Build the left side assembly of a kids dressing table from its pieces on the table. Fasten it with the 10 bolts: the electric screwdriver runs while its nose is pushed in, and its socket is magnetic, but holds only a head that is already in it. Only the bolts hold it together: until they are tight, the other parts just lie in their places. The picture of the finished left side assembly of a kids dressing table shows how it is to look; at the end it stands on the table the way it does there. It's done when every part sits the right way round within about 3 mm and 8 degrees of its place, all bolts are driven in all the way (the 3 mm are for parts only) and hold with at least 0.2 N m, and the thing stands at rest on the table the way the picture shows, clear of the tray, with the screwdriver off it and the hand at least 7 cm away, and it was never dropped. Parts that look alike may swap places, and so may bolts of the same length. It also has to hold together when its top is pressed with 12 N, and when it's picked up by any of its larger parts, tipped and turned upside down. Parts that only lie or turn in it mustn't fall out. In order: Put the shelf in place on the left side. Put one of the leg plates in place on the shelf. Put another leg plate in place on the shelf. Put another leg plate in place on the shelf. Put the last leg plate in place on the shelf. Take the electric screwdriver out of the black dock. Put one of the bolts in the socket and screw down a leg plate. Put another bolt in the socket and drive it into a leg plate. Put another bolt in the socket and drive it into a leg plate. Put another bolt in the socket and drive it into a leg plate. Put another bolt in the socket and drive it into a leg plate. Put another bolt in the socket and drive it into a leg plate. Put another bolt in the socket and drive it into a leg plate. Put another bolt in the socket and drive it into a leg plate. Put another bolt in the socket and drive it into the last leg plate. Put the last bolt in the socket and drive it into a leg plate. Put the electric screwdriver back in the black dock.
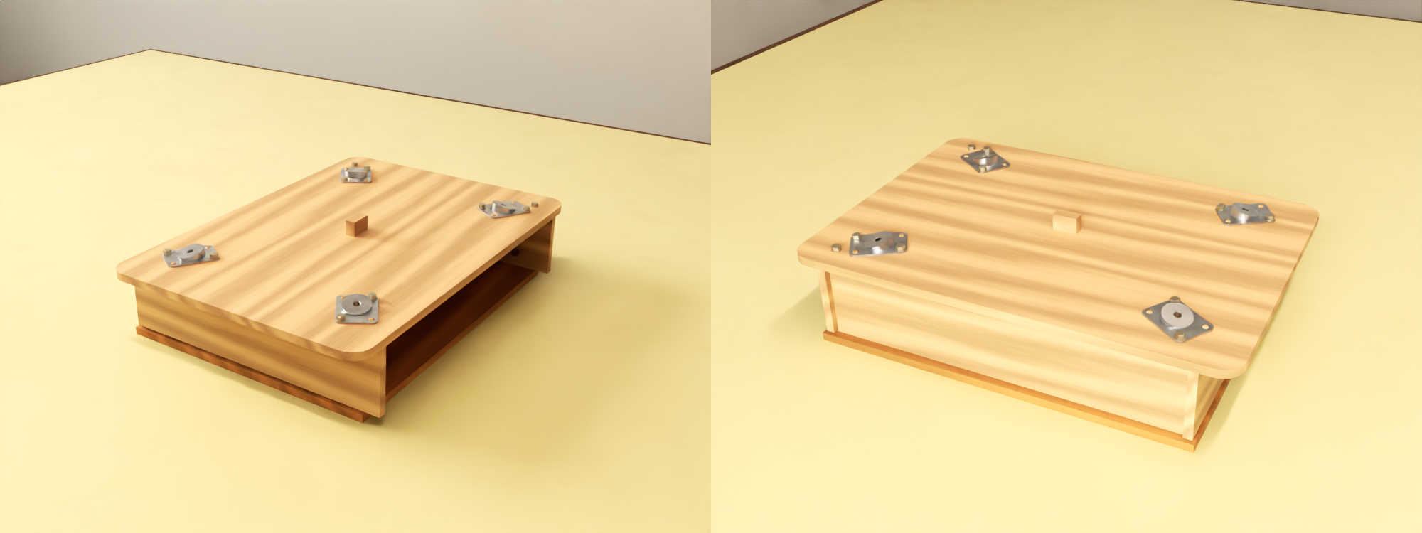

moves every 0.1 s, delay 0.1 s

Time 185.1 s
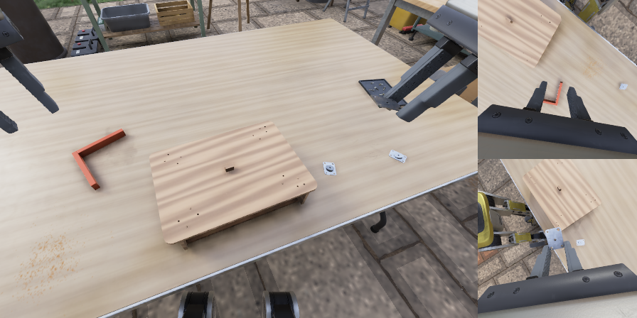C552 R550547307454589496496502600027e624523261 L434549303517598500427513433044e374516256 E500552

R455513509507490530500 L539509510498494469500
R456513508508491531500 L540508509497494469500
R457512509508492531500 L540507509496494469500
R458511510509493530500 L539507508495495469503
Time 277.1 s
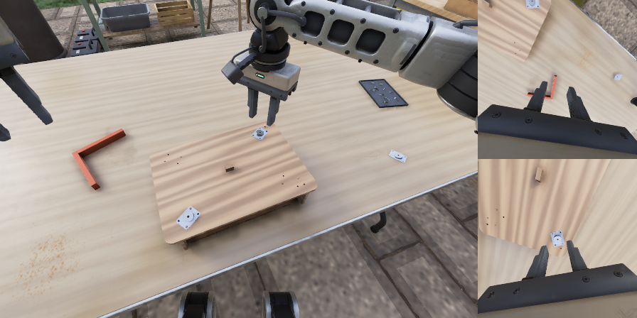C552 R512582341500600498418501557036e574534304 L427552302500600500424500436039e376505252 E500552

R527491499500514500500
R542501498500522500505
R549506498500525500500
R549507497500526499497
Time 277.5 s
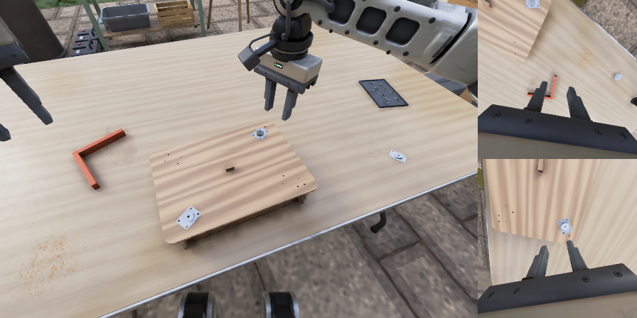C552 R523578341499600499430501572042e583532301 L427552302500600500424500436039e376505252 E500552

R549508497500527499500
R550508497500527500500
R551508497500526500500
R551508497500526499500
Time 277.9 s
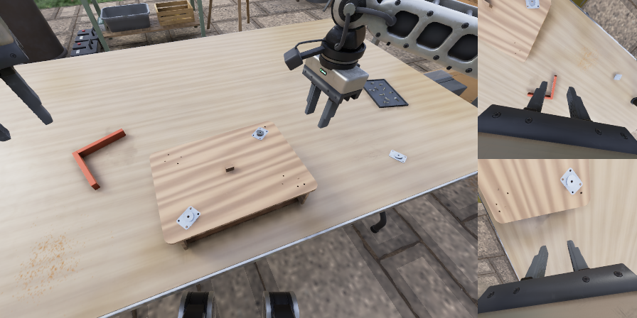C552 R545581340499600499465500594039e599534292 L427552302500600500424500436039e376505252 E500552

R551508497500526499500
R551508498500526500504
R551508498500526500500e522497475
R551508497500526499497
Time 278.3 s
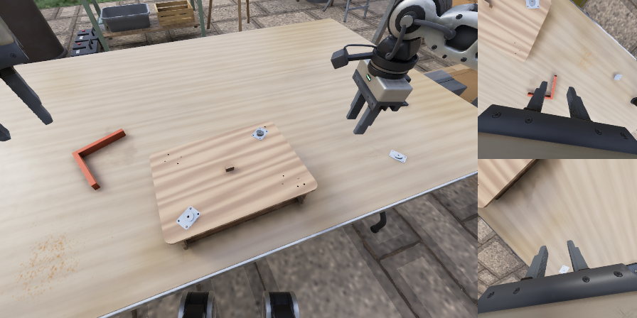C552 R568584339499600500504500600043e611535281 L427552302500600500424500436039e376505252 E500552

R551508498500526499500
R550508498500526500500
R547508498500524500500
R540507498500520500500
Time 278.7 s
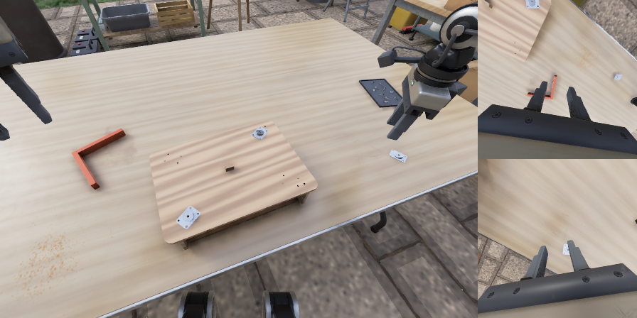C552 R590588338499600500543501590040e618534271 L427552302500600500424500436039e376505252 E500552

R528505499501515499500
R517503499501509499500
R508501499500504500500
hold
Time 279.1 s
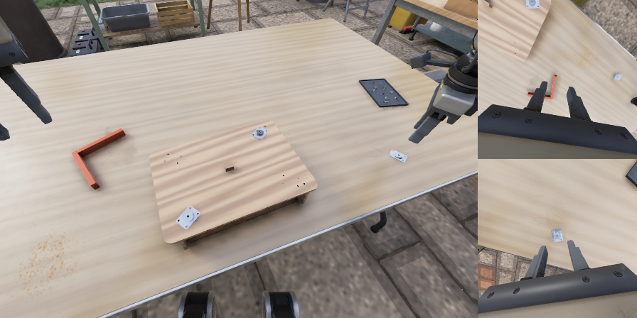C552 R604590337500600500564500577040e621534266 L427552302500600500424500436039e376505252 E500552

hold
hold
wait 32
R500501500500500500487
R500508500
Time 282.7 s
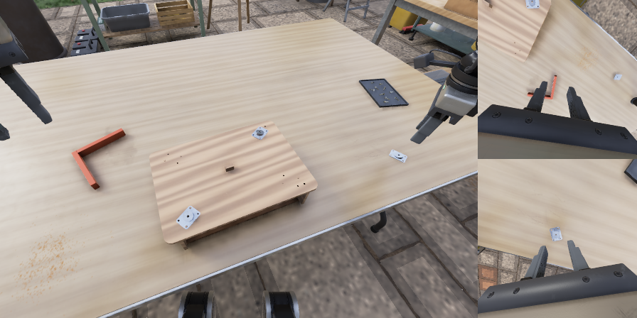C552 R604590337499600500564500577040e621534266 L427552302500600500424500436039e376505252 E500552

R499517499500500500483
R499523498
R499526498
R499523499
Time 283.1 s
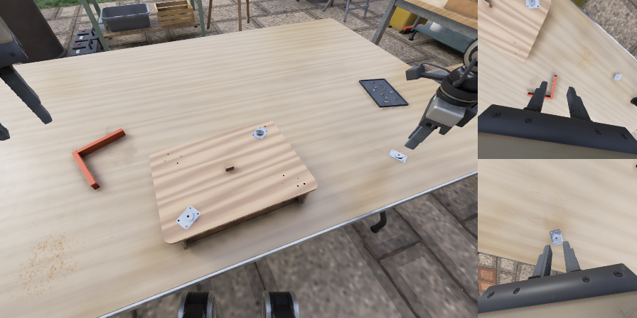C552 R604598336500600500564500577023e621536266 L427552302500600500424500436039e376505252 E500552

R499517499
R499513499
R500511500
R500510501
